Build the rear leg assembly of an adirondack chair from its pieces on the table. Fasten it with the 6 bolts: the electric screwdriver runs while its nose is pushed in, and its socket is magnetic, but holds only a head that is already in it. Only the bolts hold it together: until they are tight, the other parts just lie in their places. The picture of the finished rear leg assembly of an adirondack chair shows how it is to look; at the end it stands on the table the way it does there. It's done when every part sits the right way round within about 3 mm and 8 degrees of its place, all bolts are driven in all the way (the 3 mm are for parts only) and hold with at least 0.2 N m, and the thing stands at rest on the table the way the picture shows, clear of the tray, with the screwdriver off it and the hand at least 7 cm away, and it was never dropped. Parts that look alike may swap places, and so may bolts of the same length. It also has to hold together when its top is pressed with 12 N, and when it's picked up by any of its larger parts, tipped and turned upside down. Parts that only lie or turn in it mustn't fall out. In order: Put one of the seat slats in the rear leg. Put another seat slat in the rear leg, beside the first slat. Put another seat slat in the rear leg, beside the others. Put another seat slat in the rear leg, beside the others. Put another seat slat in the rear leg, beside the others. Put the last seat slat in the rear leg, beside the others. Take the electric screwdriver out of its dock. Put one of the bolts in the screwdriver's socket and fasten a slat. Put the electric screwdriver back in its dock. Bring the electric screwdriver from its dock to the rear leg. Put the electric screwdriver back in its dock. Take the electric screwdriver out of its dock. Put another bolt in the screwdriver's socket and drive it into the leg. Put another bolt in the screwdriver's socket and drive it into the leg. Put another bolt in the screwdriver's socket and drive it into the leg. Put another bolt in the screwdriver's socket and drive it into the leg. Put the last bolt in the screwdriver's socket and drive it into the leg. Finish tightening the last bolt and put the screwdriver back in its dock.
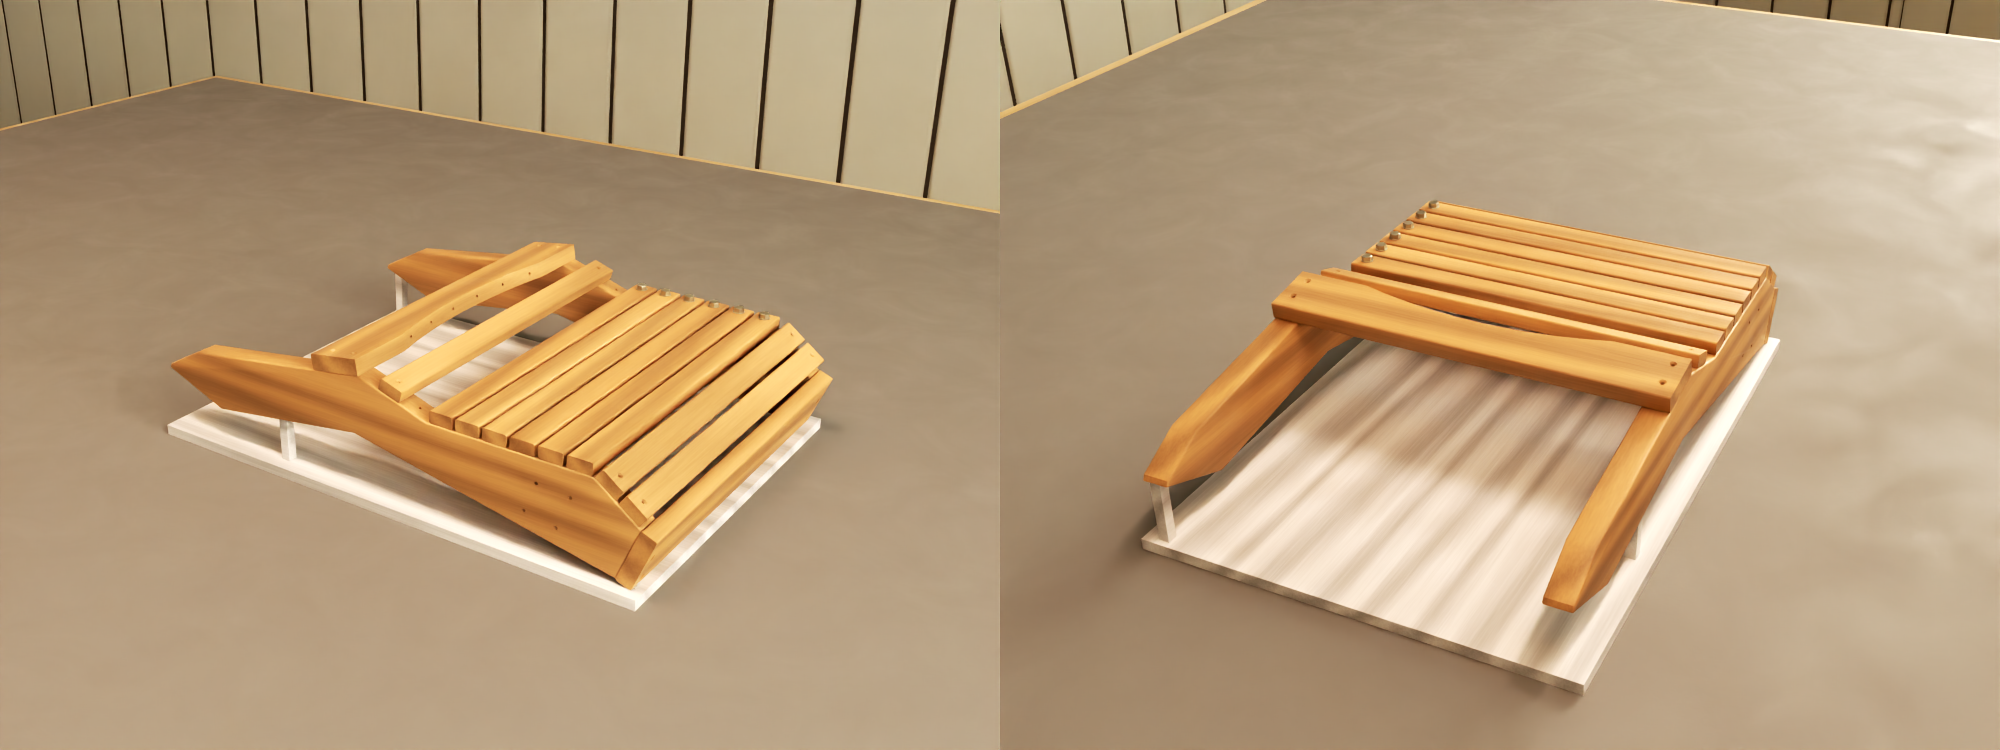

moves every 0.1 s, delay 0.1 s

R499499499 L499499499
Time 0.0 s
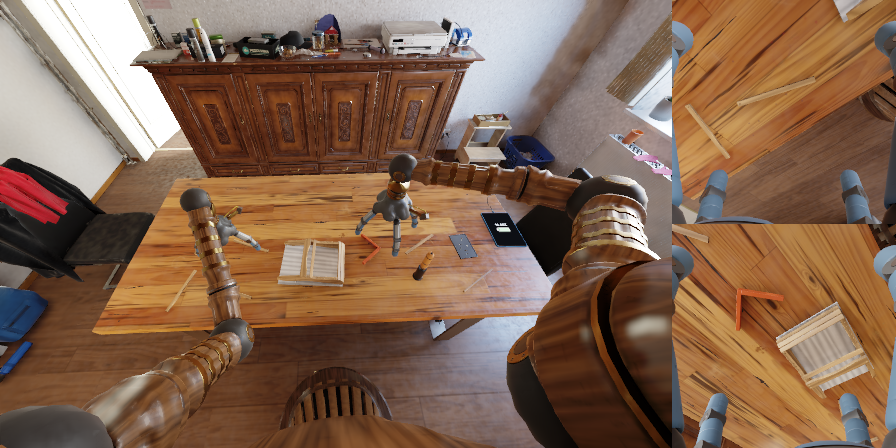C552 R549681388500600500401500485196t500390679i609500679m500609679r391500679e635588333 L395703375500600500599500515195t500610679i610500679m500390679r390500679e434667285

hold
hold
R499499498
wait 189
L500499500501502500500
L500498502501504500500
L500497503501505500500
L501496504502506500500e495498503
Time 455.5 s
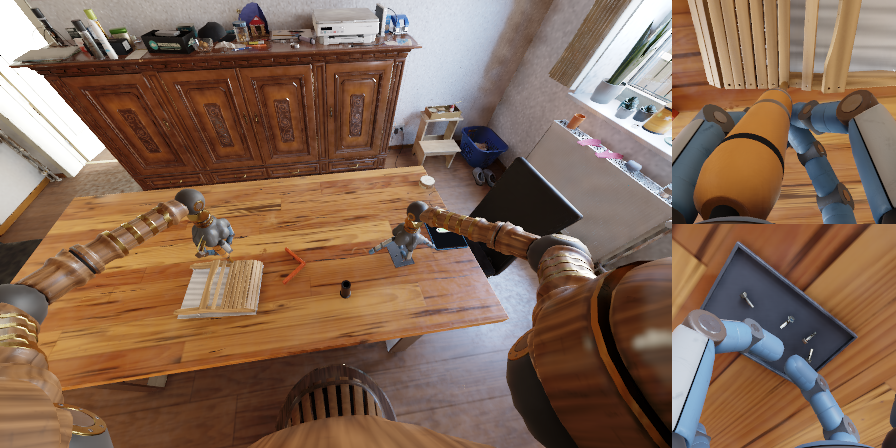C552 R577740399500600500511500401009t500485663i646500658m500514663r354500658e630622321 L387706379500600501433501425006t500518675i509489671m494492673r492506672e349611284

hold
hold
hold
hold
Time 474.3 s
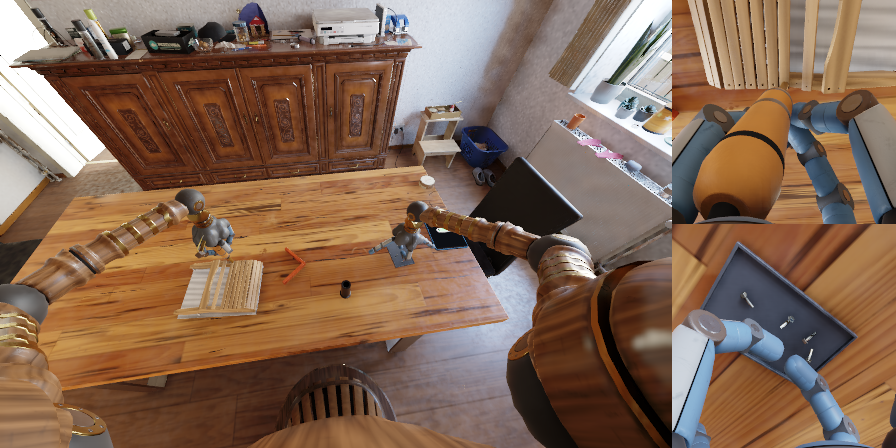C552 R577740399500600500511500401009t500485663i646500658m500514663r354500658e630622322 L387706379500600501433501425006t500518675i509489671m494492673r492506672e349611284

hold
hold
hold
hold
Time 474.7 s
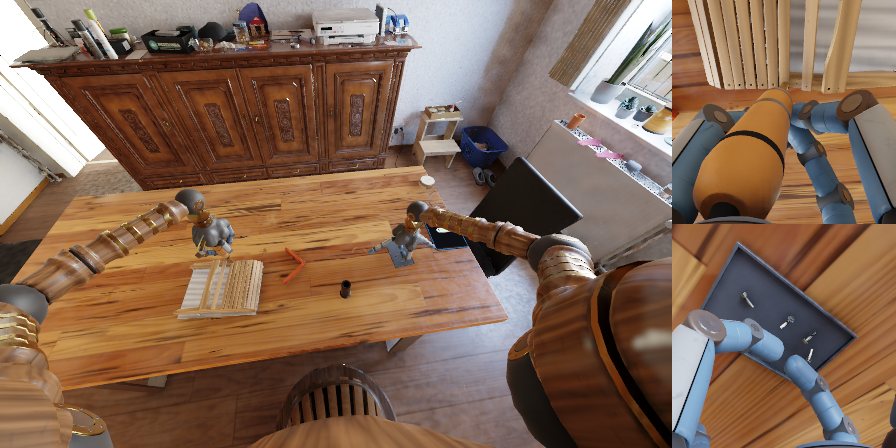C552 R577740399500600500511500401009t500485663i646500658m500514663r354500658e630622322 L387706379500600501433501425006t500518675i509489671m494492673r492506672e349611284

hold
hold
hold
hold
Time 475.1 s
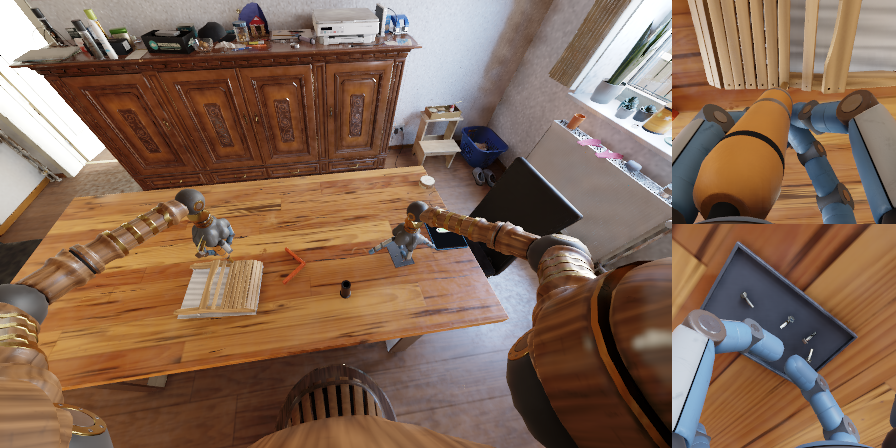C552 R577740399500600500511500401009t500485663i646500658m500514663r354500658e630622322 L387706379500600501433501425006t500518675i509489671m494492673r492506672e349611284

hold
hold
hold
hold
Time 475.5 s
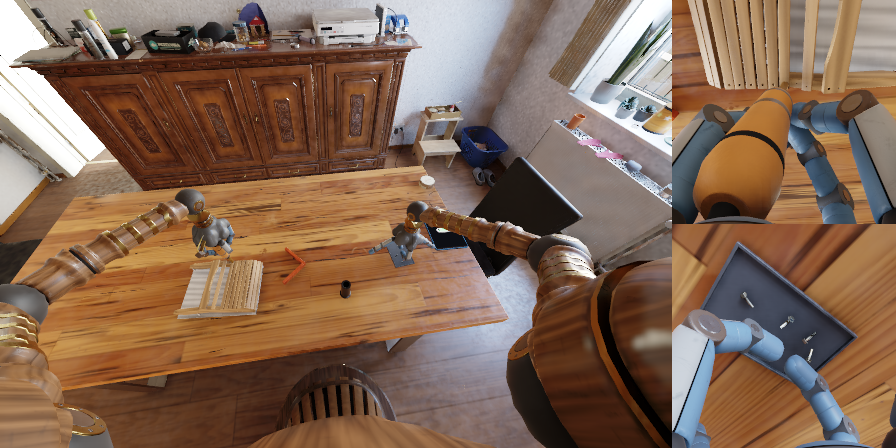C552 R577740399500600500511500401009t500485663i646500658m500514663r354500658e630622322 L387706379500600501433501425006t500518675i509489671m494492673r492506672e349611284

hold
hold
hold
hold
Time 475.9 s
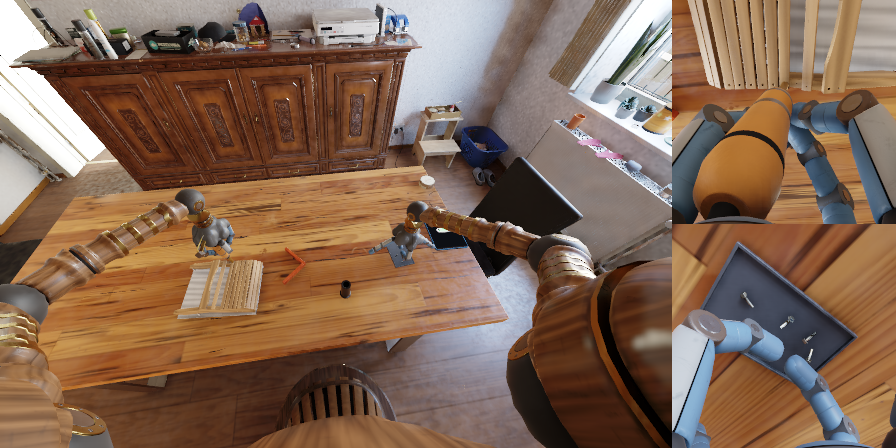C552 R577740399500600500511500401009t500485663i646500658m500514663r354500658e630622322 L387706379500600501433501425006t500518675i509489671m494492673r492506672e349611284

hold
hold
hold
hold
